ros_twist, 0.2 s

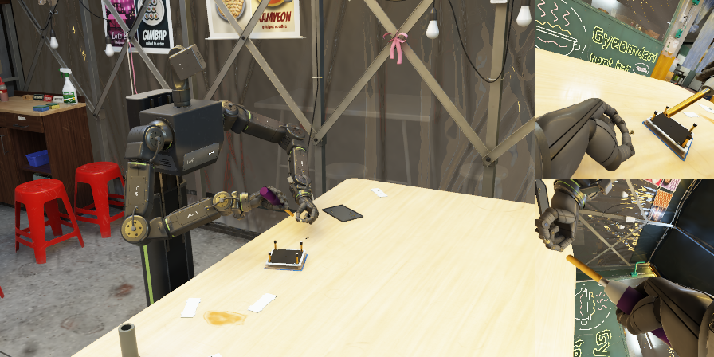R 533 -71 175, 92 11 -38, 18 74 65, 0, tips 13 39 102, 18 43 103, 4 37 101, -10 41 103, -23 39 90. L 499 76 57, 1 -86 -51, -100 -1 0, 0, tips 15 -34 90, 17 -45 91, 6 -38 54, -9 -36 48, -18 -35 44. Base. Camera 1485 -1502 837, -55 77 -31, 82 57 -5

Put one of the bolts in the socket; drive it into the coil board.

right_twist: {linear: {x: 0.003, y: 0.082, z: -0.064}, angular: {x: 0.00, y: -0.02, z: 0.01}}
right_gripper: {position: 0.000}
right_thumb: {thumb_x: 0.000, thumb_y: 0.000, thumb_z: 0.000}
right_index: {index_x: 0.000, index_y: 0.000, index_z: 0.000}
right_middle: {middle_x: 0.000, middle_y: 0.000, middle_z: 0.000}
right_ring: {ring_x: 0.000, ring_y: 0.000, ring_z: 0.000}
right_little: {little_x: 0.000, little_y: 0.000, little_z: 0.000}
left_twist: {linear: {x: 0.000, y: 0.003, z: 0.000}, angular: {x: 0.21, y: 0.00, z: -0.01}}
left_gripper: {position: 0.000}
left_thumb: {thumb_x: 0.000, thumb_y: 0.000, thumb_z: 0.000}
left_index: {index_x: 0.000, index_y: 0.000, index_z: 0.000}
left_middle: {middle_x: 0.000, middle_y: 0.000, middle_z: 0.000}
left_ring: {ring_x: 0.000, ring_y: 0.000, ring_z: 0.000}
left_little: {little_x: 0.000, little_y: 0.000, little_z: 0.000}
cmd_vel: {linear: {x: 0.000, y: 0.000}, angular: {z: 0.00}}
